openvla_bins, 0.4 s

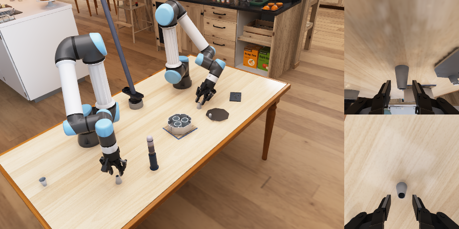R -276 280 1402, 8 82 57, -97 -8 24, 45. L 189 -92 1913, -46 88 12, 61 41 -67, 45. Camera 1093, -8 -81 -58

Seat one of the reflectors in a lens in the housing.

128 128 128 128 128 128 133 123 123 120 163 152 91 133
